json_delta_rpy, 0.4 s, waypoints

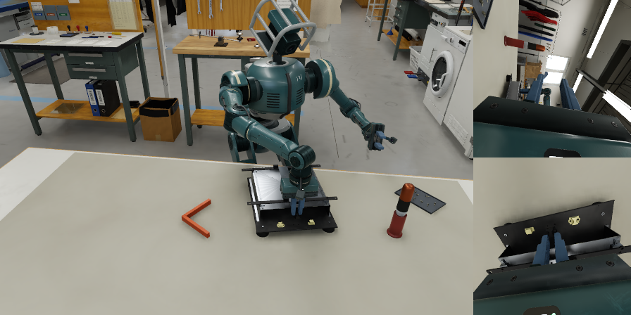R 629 -214 77, -1 0 -100, -28 -96 0, 12. L 464 253 148, 84 -48 26, -22 14 97, 33. Base. Camera 1363 -692 822, -80 29 -53, 36 93 -2

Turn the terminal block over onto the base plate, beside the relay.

{"right": {"position": {"x": 0.8, "y": 0.6, "z": -9.6}, "rotation": {"roll": 0.1, "pitch": -0.1, "yaw": 0.0}, "grip": 0.08}, "left": {"position": {"x": 0.0, "y": 0.1, "z": 0.0}}, "base": {"forward": -0.1, "left": 0.3, "turn_left": 0.0}}
